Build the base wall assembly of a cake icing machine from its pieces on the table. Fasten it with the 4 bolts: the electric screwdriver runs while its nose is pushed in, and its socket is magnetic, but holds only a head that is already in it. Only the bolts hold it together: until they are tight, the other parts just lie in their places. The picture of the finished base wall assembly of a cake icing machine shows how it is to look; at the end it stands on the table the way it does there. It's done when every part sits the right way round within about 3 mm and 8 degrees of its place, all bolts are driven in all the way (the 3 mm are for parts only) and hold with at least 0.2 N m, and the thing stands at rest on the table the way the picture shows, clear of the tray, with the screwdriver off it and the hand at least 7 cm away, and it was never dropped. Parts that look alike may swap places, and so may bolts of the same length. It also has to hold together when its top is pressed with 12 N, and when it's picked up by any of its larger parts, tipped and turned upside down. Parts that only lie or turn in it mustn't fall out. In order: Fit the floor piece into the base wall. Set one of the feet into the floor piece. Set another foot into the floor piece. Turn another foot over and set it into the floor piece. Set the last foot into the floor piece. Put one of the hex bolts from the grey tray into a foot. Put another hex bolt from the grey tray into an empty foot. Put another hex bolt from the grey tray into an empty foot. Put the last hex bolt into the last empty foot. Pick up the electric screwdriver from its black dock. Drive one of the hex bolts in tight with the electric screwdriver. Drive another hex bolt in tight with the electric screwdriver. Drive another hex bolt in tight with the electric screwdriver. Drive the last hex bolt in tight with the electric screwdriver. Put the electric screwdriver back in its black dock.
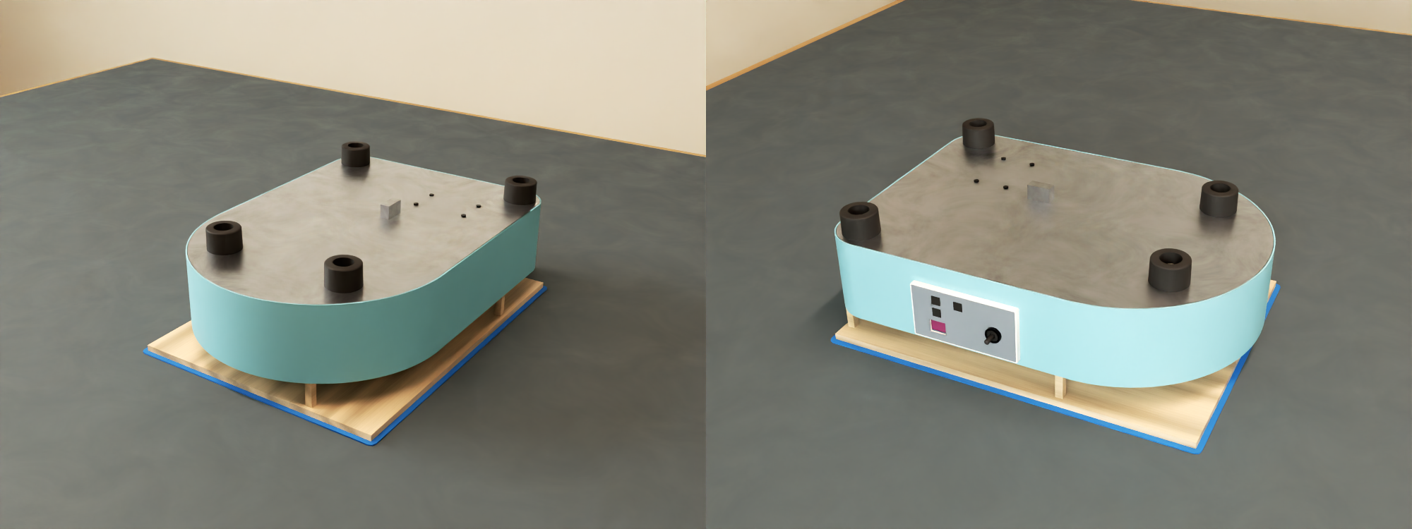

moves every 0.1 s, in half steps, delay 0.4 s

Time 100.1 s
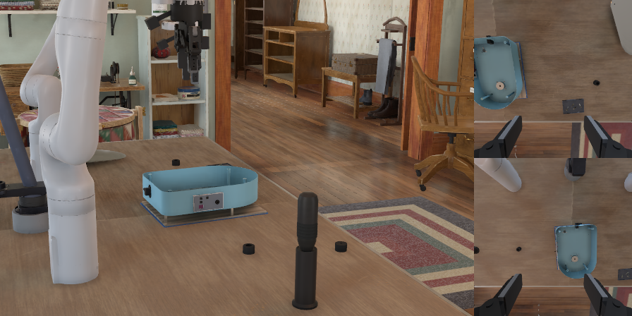C513 R470542655501600500467500594085e430462587 L465561754501600501468499595086e394481788

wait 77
L497496503500500500460
L487486509500498500460
L472476520500496500460
L450470534499494501460
L434476546499492501470
L422496554499490501500
L416518557497488503500
L418536558498488504500
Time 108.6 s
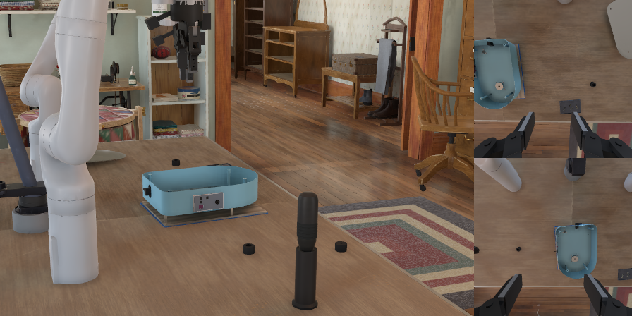C513 R470542655501600500467500594085e430462587 L458557758500600501465500594038e386479788

L423548555498490504500
L425556554499490501500
L426560553499490501500
L428558549500492503500
L429558550500490503500
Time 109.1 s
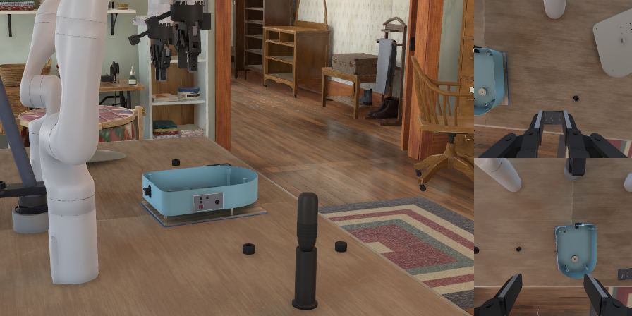C513 R470542655501600500467500594085e430462587 L437562773499600499456500590027e362478792

L431560549499490501500
L429560550499490501500
L429560550500492503500
L428560549500492503500
L428560549499490501500
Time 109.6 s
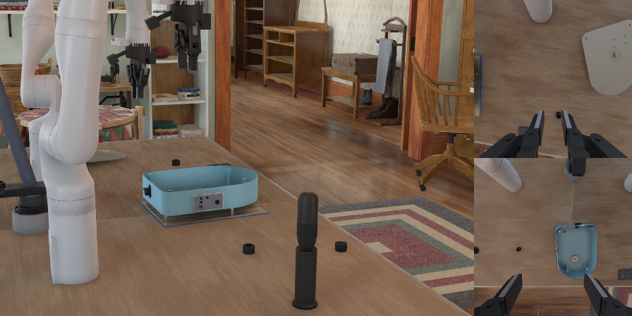C513 R470542655501600500467500594085e430462587 L418579787498600498448501585027e344484798

L428560549500490503500
L429560550501490501500
L428558549501490501500
L427556550500490503500
L428554549500492503500
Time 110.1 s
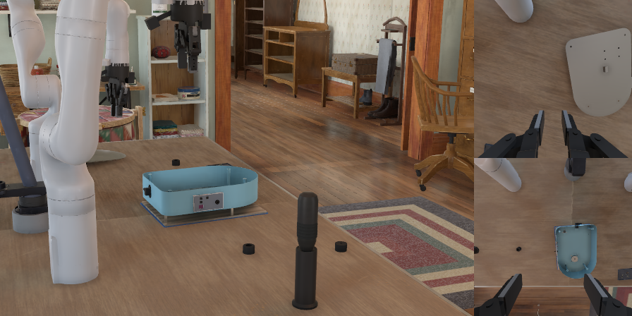C513 R470542655501600500467500594085e430462587 L399595800496600496441501581027e327494802

L431552549500492503500
L432548547501492501500
L434542546501492501500
L441536539501492501500
L456526532501494501500
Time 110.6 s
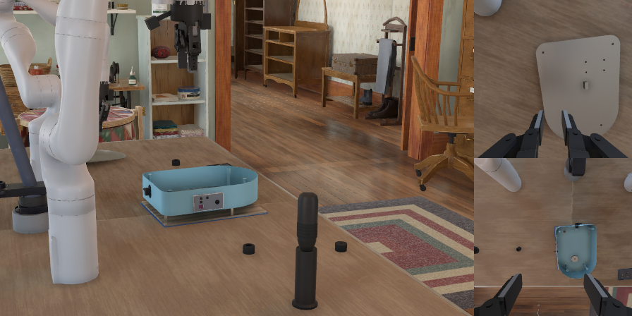C513 R470542655501600500467500594085e430462587 L379611814495600495434501575027e311505803

L471516521501496501500
hold
L497500503
hold
hold
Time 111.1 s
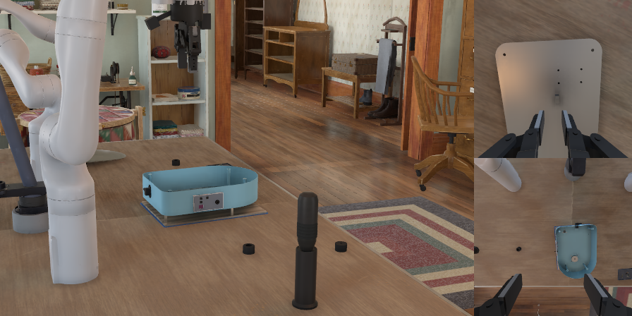C513 R470542655501600500467500594085e430462587 L366619823494600494430500571027e302513802

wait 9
L499502499
L497514494499496501500
L493528490499494501500
L492534488501496501500e491520508
L490532492
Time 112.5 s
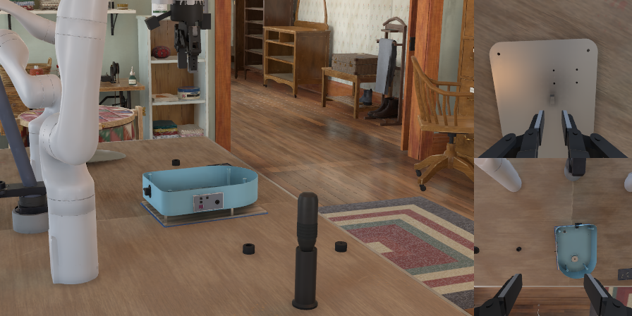C513 R470542655501600500467500594085e430462587 L365619824494600495430499571027e302512802

L495528494500498500500
L497524497
L499514499
hold
hold
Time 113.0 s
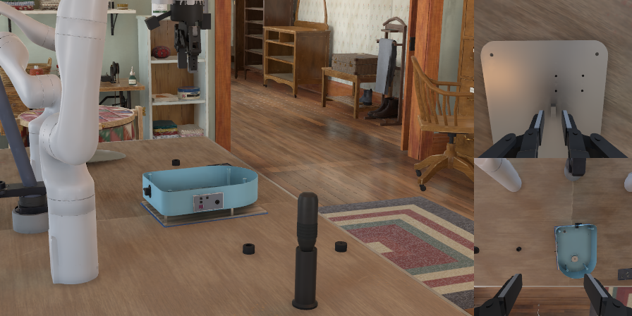C513 R470542655501600500467500594085e430462587 L363627821493600495428499569027e301517804

L500500500500500500473
hold
hold
hold
hold
hold
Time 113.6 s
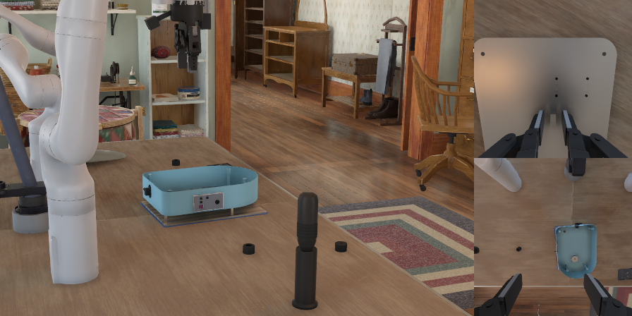C513 R470542655501600500467500594085e430462587 L363629821493600494427499569027e301518804

hold
hold
hold
hold
hold
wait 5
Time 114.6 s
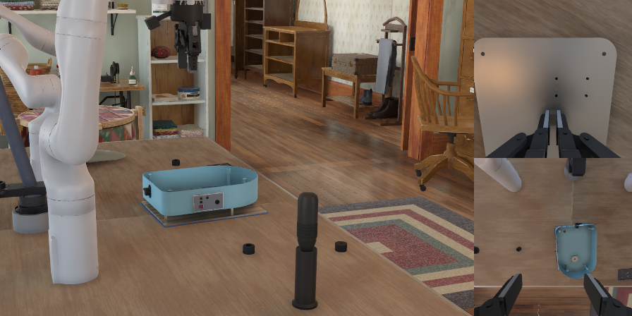C513 R470542655501600500467500594085e430462587 L363629821493600494427499569008e301518805

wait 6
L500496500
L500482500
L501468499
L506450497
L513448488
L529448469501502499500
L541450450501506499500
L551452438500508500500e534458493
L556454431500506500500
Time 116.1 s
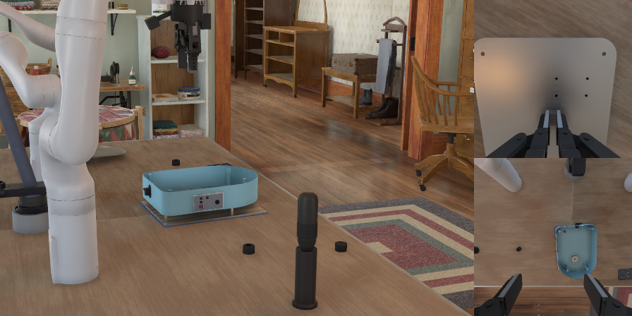C513 R470542655501600500467500594085e430462587 L364624820493600494427499569008e301514802

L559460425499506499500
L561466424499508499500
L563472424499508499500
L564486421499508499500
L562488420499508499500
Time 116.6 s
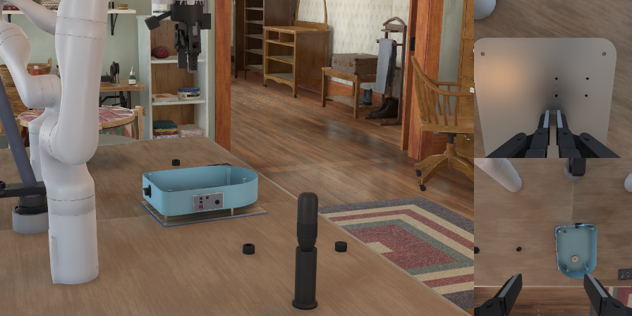C513 R470542655501600500467500594085e430462587 L376611805493600496430498572008e311500798

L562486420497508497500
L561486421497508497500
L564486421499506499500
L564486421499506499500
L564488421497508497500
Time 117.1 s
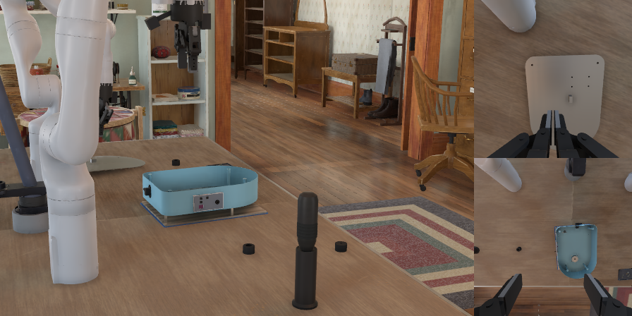C513 R470542655501600500467500594085e430462587 L393605784493600497436498576000e331489799

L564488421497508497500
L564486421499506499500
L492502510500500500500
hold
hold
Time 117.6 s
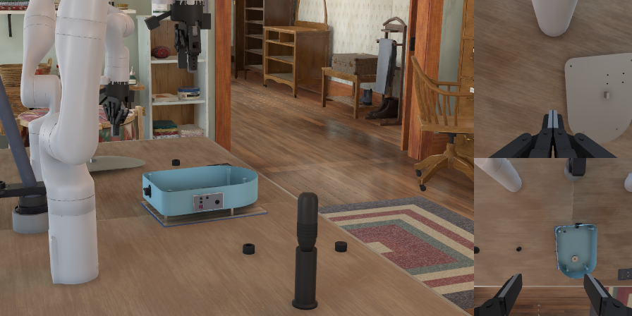C513 R470542655501600500467500594085e430462587 L410601762495600497441499581000e357480795

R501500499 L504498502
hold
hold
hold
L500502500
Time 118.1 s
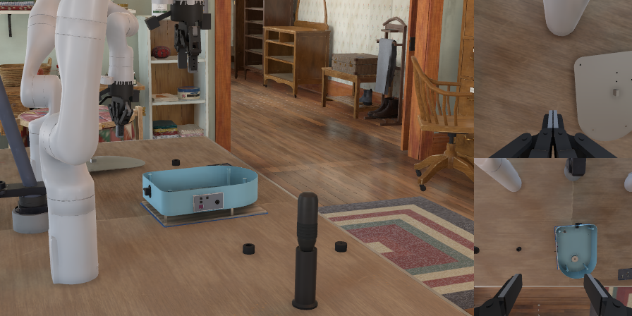C513 R470542655501600500467500594085e430462587 L410601761495600498442499581000e355481795

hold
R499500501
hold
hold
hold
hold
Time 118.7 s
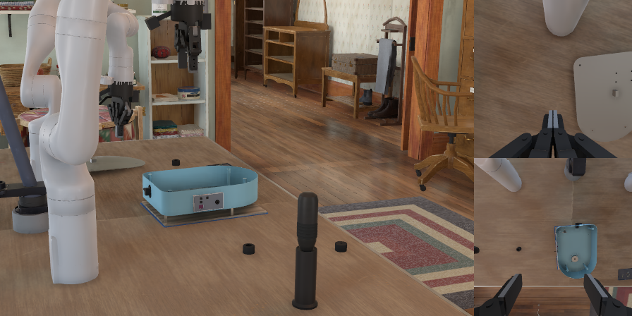C513 R470542655501600500467500594085e430462587 L410601761495600498441499581000e355481796

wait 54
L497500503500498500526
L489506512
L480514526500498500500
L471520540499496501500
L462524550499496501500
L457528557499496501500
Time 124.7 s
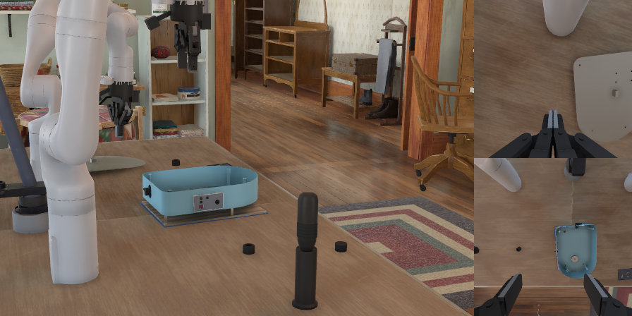C513 R470542655501600500467500594085e430462587 L410601762495600498441499581011e354481796

L456530559500494500500
L456530559501494501500
L454528560501494501500
L456528561501494501500
L456528559501494501500
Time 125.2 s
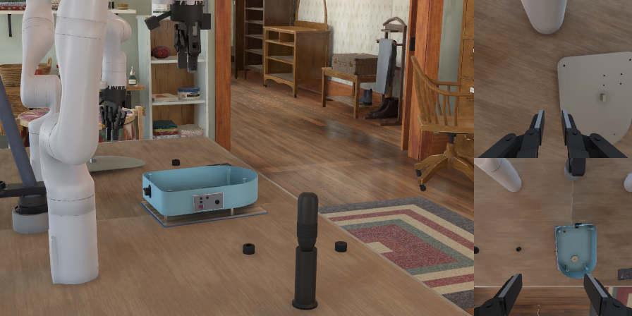C513 R470542655501600500467500594085e430462587 L401608774494600496438500579026e341489802

L459528556501494501500
L463524552
L472518541501496501500
L480512526
L489506512
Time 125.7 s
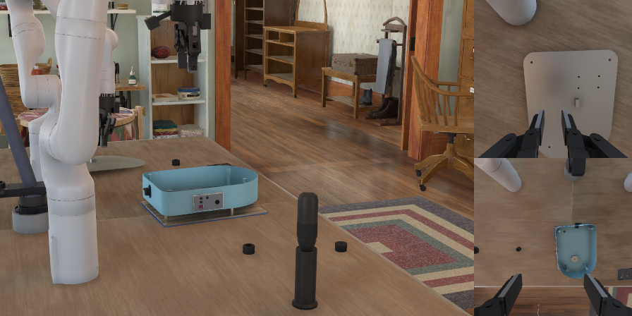C513 R470542655501600500467500594085e430462587 L389616790493600495434499575026e326498805

L498500504500500500500
hold
hold
L500500500
hold
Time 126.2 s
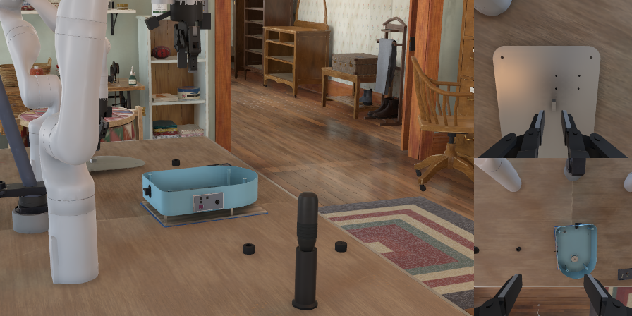C513 R470542655501600500467500594085e430462587 L383619798493600495432499573026e321501806

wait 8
L500510500
L499524499
L497534497
L497534497
L497530497
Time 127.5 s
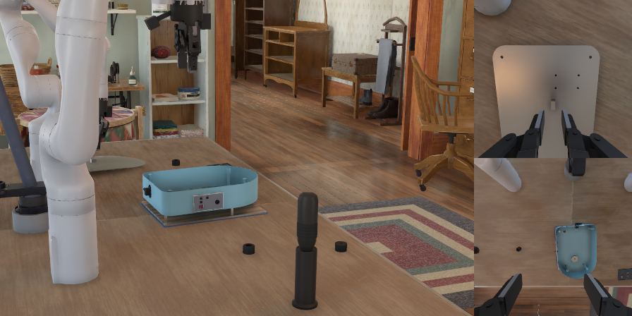C513 R470542655501600500467500594085e430462587 L383620798493600495432499573026e321501806

L497524497501500501500
L499516499
hold
hold
L500498500500500500474
